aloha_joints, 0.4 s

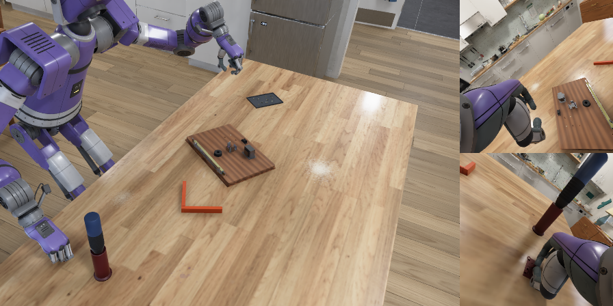R joints 1 39 34 108 50 -58 -4, 375 -491 758, 6 -1 -100, 98 -17 6, 0, tips 18 37 106, 19 53 108, 7 44 64, -10 41 57. L joints 77 53 -14 115 61 -101 22, 514 287 1036, 0 0 -100, -98 18 0, 10, tips 17 -29 106, 18 -65 108, 6 -43 74, -10 -40 66. Torso joints 383. Base. Camera 1028 -965 1717, -28 74 -62, 91 41 8
[1.343, 0.922, -0.247, 2.006, 1.072, -1.756, 0.379, 0.11, 0.017, -0.029, 0.106, 0.018, -0.065, 0.108, 0.006, -0.043, 0.074, -0.010, -0.040, 0.066, 0.019, 0.675, 0.600, 1.886, 0.865, -1.004, -0.067, 0.00, 0.018, 0.037, 0.106, 0.019, 0.053, 0.108, 0.007, 0.044, 0.064, -0.010, 0.041, 0.057, 0.383, 0.000, 0.000, 0.000]

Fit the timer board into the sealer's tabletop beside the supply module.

[1.343, 0.922, -0.247, 2.006, 1.072, -1.756, 0.379, 0.10, 0.017, -0.029, 0.106, 0.018, -0.064, 0.108, 0.006, -0.043, 0.074, -0.010, -0.040, 0.065, 0.016, 0.682, 0.611, 1.899, 0.870, -1.018, -0.059, 0.00, 0.018, 0.042, 0.103, 0.020, 0.048, 0.105, 0.007, 0.045, 0.063, -0.010, 0.042, 0.056, 0.383, 0.000, 0.000, 0.000]
